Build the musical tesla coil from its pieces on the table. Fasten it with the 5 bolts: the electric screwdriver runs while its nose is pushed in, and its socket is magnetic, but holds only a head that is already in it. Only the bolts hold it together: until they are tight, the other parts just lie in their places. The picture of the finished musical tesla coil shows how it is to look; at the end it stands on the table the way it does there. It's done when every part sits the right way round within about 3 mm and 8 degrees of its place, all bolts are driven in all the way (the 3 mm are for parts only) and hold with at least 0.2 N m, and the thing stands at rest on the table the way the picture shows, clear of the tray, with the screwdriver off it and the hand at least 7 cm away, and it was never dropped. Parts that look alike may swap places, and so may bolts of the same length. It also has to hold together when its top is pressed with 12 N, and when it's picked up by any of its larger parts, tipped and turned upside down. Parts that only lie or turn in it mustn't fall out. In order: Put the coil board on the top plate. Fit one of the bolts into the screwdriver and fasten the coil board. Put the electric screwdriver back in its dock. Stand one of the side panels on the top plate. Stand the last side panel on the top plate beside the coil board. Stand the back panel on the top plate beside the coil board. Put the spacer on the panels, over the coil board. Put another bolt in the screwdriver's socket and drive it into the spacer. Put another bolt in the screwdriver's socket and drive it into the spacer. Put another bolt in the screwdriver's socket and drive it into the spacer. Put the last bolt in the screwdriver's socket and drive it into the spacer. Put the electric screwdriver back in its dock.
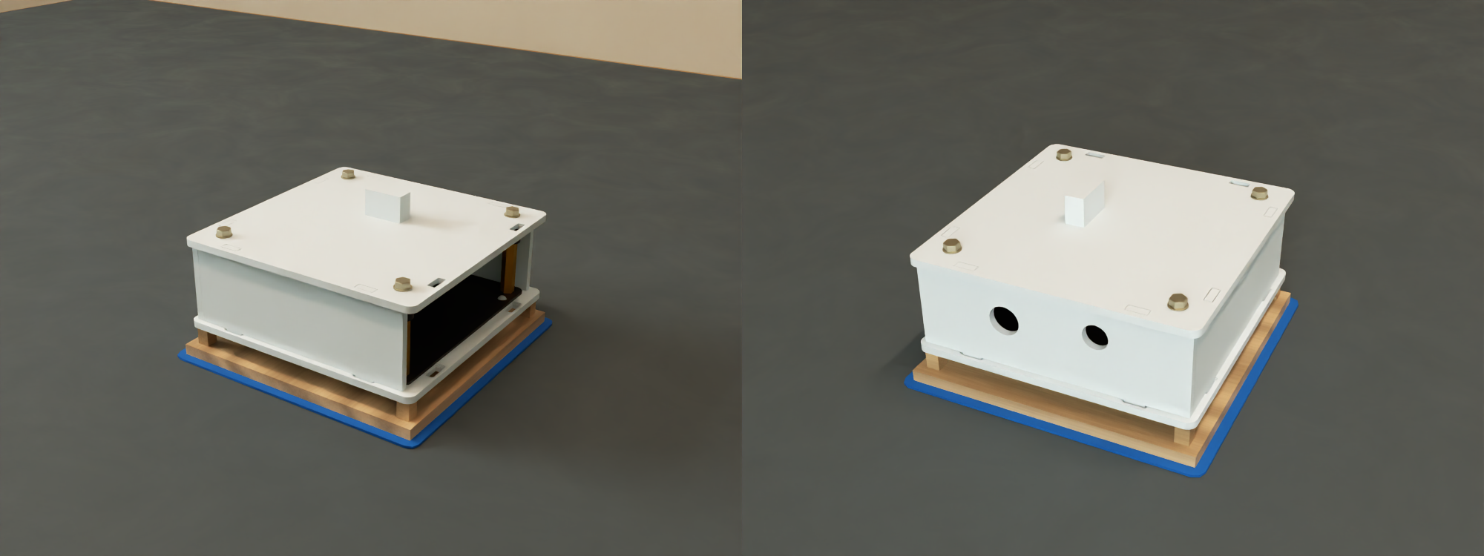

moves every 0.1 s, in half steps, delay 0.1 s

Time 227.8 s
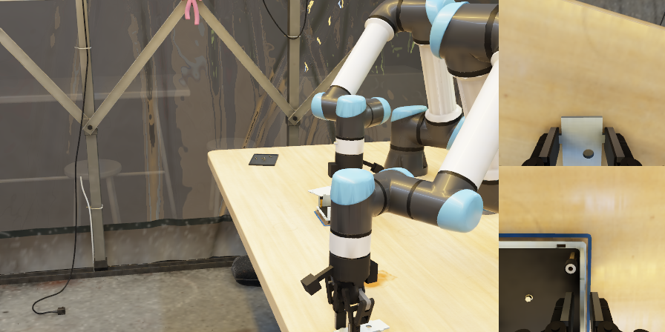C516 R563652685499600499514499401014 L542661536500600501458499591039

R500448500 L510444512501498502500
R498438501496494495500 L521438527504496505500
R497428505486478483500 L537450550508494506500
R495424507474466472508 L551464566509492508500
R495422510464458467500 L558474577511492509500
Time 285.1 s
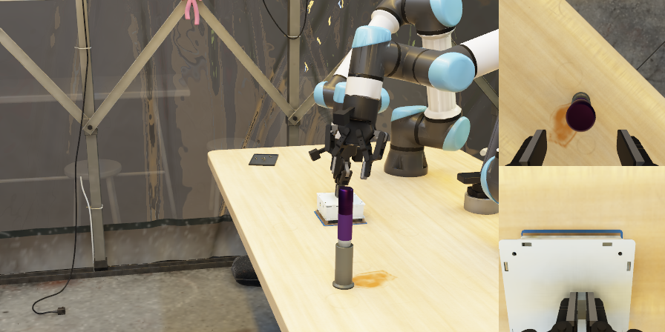C516 R560646701496600500486500599007 L550600592483596478418499558061

R499506498500500494500
R500506500500500494500
R500506503500502494500
hold
hold
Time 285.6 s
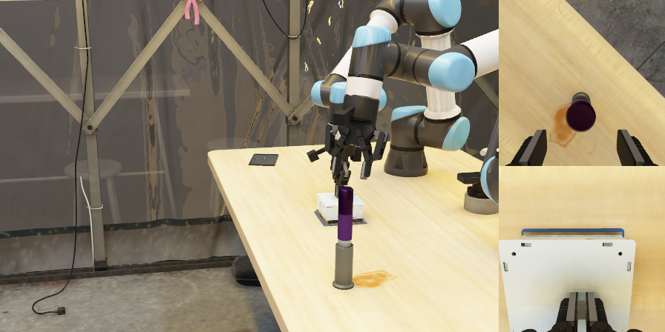C516 R560646701498600500487500599007 L550600592483596478418499558061

R501506504
hold
R501506504
hold
R501506502
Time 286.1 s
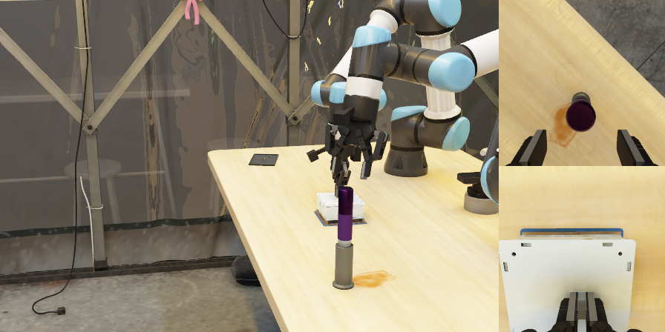C516 R560646701498600500487500599007 L550600592483596478418499558061

R503506500
hold
R502508499
R502506499
R503506500
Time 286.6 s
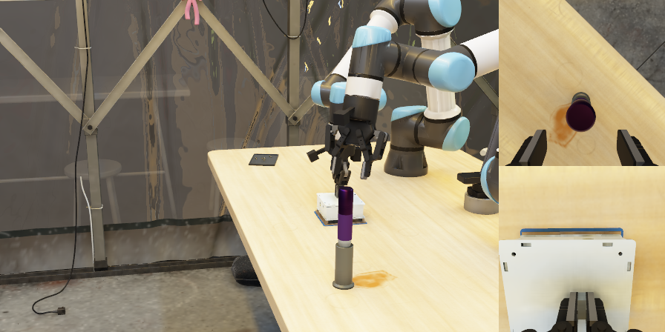C516 R560646701498600500487500599007 L550600592483596478418499558061

hold
R503506503
hold
R501506504
hold
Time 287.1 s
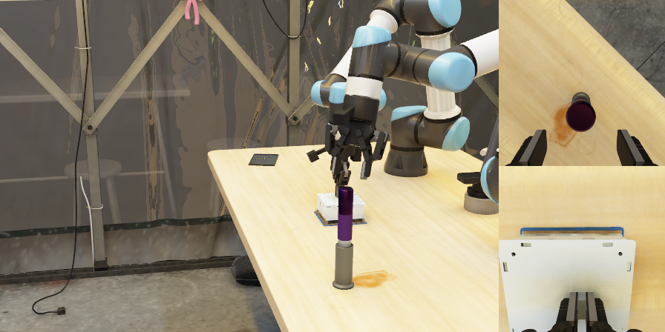C516 R560646701499600499487500599007 L550600592483596478418499558061

R503506503
R503506500
R503508500503498497500
hold
R502506499503498497500
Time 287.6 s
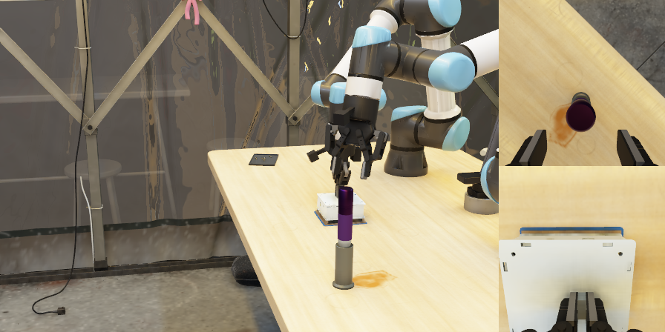C516 R560646701499600500486500599007 L550600592483596478418499558061

R500506500
R500506500502500496500
hold
hold
hold
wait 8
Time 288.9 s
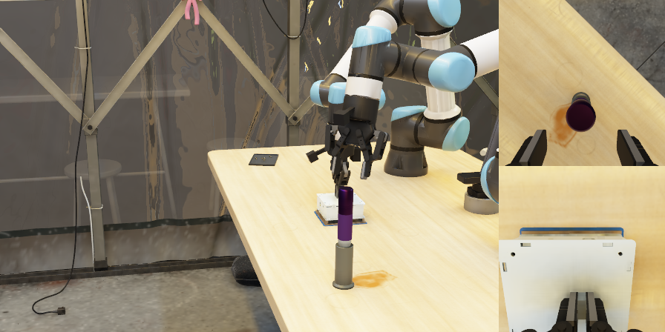C516 R560646701500600500486500599007 L550600592483596478418499558061

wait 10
R500504500503500500500
R498502501503498503500
R500502500501498507500
R500500500499500508500
R500500500499500508500
R501502502501500507500
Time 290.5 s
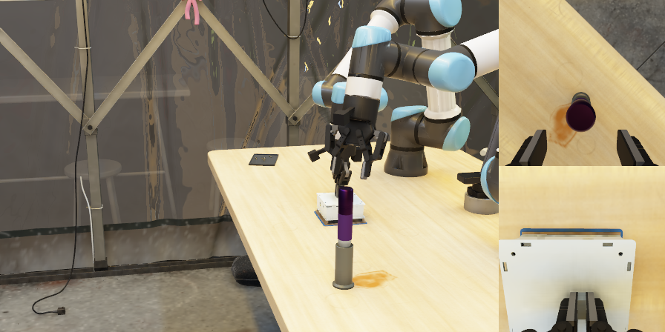C516 R560646701496600501486499599007 L550600592483596478418499558061

hold
hold
hold
R498504501
hold
hold
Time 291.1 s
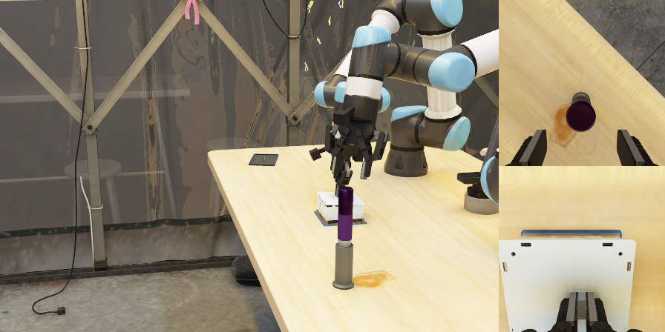C516 R560646701494600501486499599007 L550600592483596478418499558061

R498504501500500503500
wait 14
R498504501501500502500
R498506501502500499500
R497508500502498496500
R499508498502498493500
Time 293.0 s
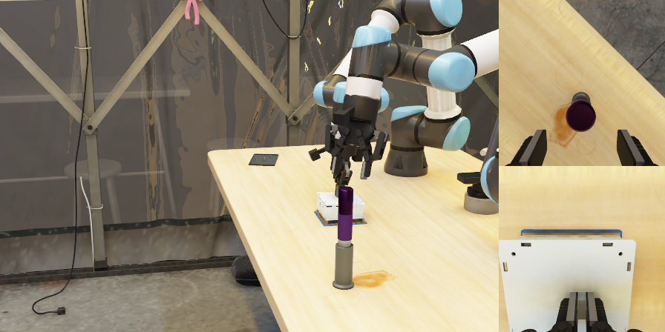C516 R560646701496600501486499599007 L550600592483596478418499558061

R499506498502500493500
R499506498502500493500
R497506500502500493500
R498506501
hold
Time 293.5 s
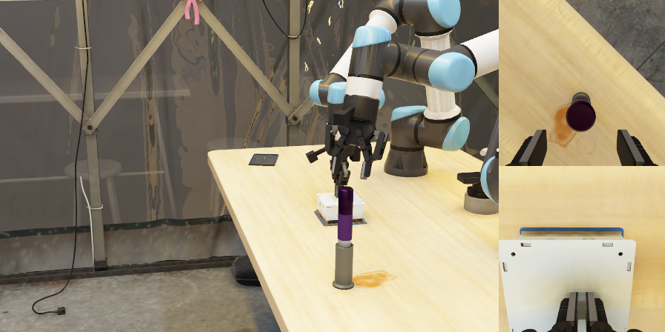C516 R559646701500600501486499599007 L550600592483596478418499558061

R500506503
hold
R501506504
hold
R501506502
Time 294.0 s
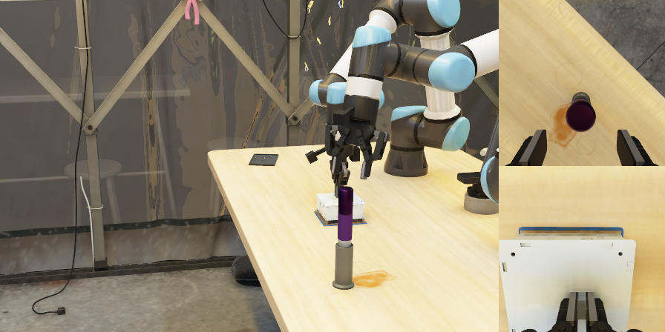C516 R559646701501600501486499599007 L550600592483596478418499558061

hold
R502506499
hold
R503506500
hold
hold
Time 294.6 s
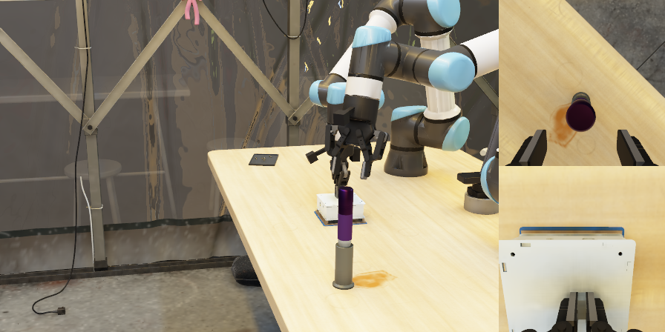C516 R560646701501600501486499599007 L550600592483596478418499558061

hold
R503506503
hold
R503506503
R503506503
hold
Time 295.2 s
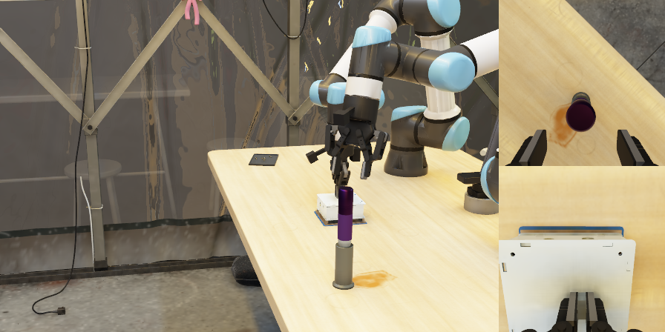C516 R560646701501600501486499599007 L550600592483596478418499558061

R503508500
hold
R503508500504498499500
R503506500505498496500
R501506502
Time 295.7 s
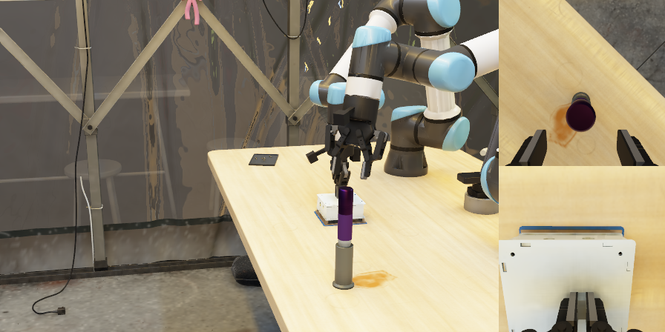C516 R560646701501600501486499599007 L550600592483596478418499558061

hold
R498508501
hold
hold
hold
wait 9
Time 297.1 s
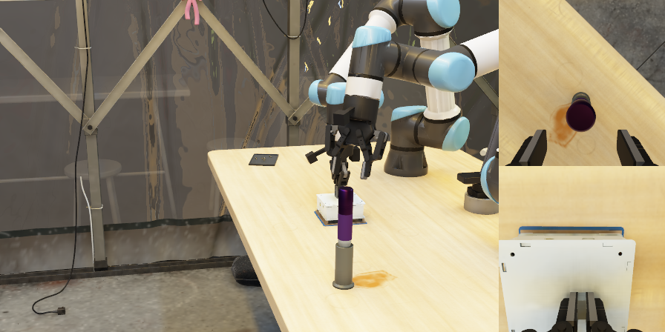C516 R560646701502600502485499599007 L550600592483596478418499558061

hold
hold
hold
hold
hold
hold
hold
hold
hold
R501508502503500497500
R503510503504500499500
R501510502506500498500
hold
R501508502
R501508502503500497500
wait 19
R501506502503500500500
R501504502504500505500
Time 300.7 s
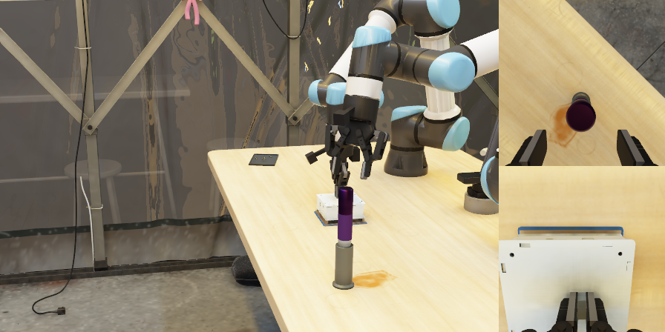C516 R560646701502600503486498599007 L550600592483596478418499558061

R501502502502500509500
R501502502502500512500
R501502502501500510500
R501502502501500507500
R501502502502500506500
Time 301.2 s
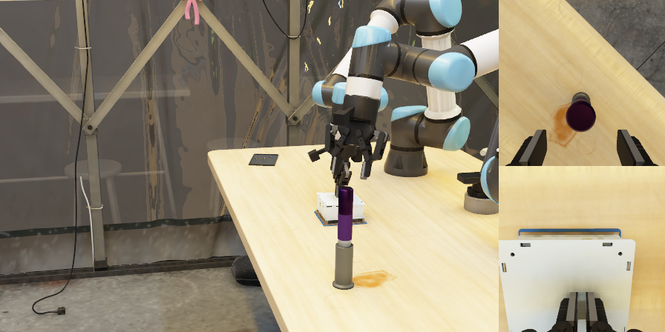C516 R560646701496600503486497599007 L550600592483596478418499558061

R501504502501500504500
hold
hold
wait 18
R500504500502500499500
R499506498502500496500
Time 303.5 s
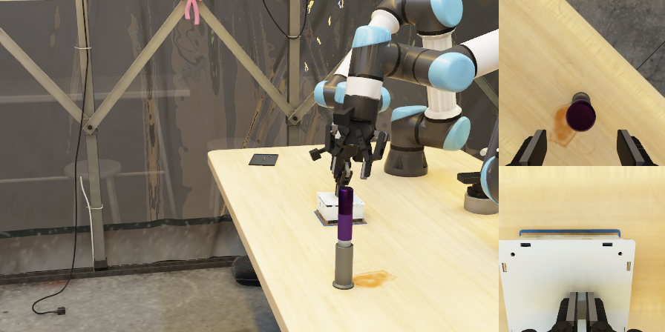C516 R560646701494600502486497599007 L550600592483596478418499558061

R496506498502500493500
R497506500502502493500
R497506500502502496500
R500506500503500495500
R500506500503502495500
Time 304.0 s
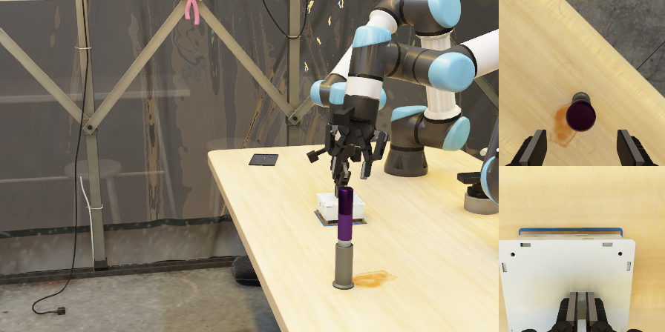C516 R560646701499600503486497599007 L550600592483596478418499558061

R500506503502502496500
hold
R501506504
hold
hold
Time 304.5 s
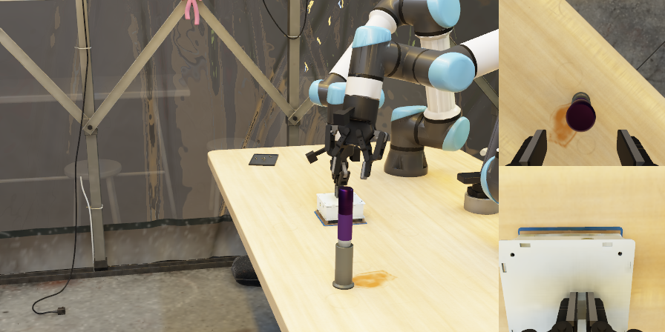C516 R560646701501600502487498599007 L550600592483596478418499558061

R501504502
R501506502
R503506500
R502506499
hold
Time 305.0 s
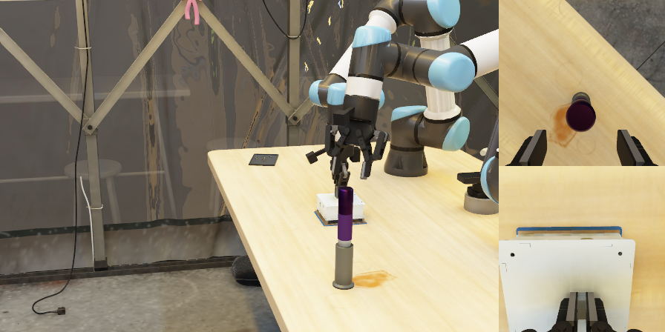C516 R560647701501600503487497599007 L550600592483596478418499558061

R502506499
R503506500
hold
R503506503
hold
R501506504
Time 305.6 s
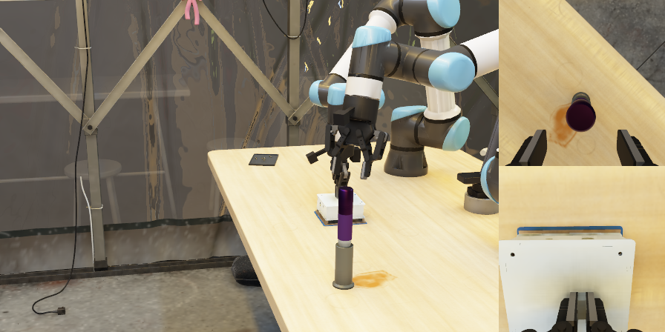C516 R560647701501600503487497599007 L550600592483596478418499558061

hold
R503506503
R504506502
R504508499503498497500
hold
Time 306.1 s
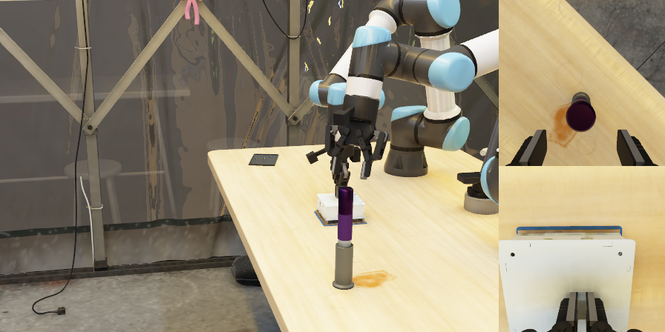C516 R560647701501600503487498599007 L550600592483596478418499558061

R503508500
R501508502503500497500
R500506500
R498506501502500496500
hold
hold
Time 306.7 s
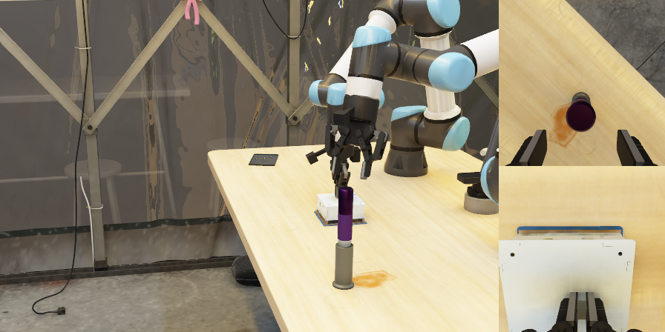C516 R560647701501600503486497599007 L550600592483596478418499558061

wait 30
R501504502
R501502502
R501500502
hold
R500500500502500499515
R500500500502500499508
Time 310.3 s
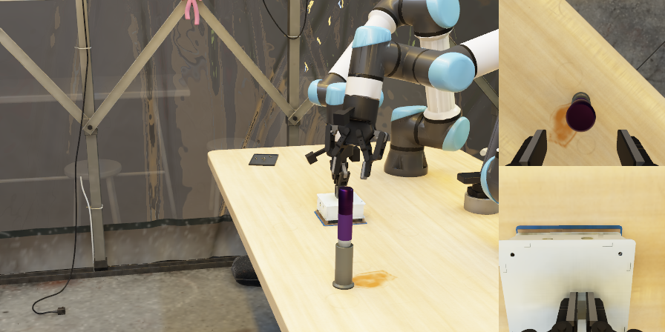C516 R560646701503600504486497599007 L550600592483596478418499558061

hold
hold
hold
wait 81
R500492500
R500476500
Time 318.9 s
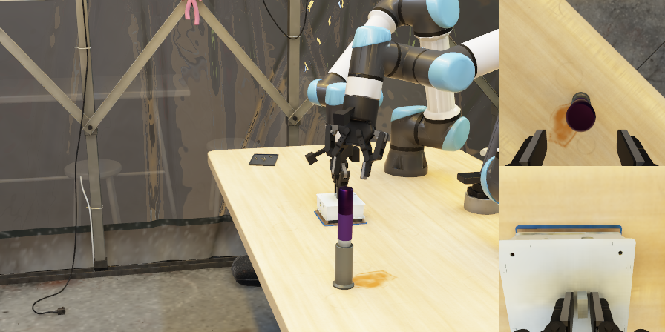C516 R560646701503600504486496599015 L550600592483596478418499558061

R497458505500504500500
R493446516500512500500
R486454539501526502500
R476476570501544502500
R470496591501558502500
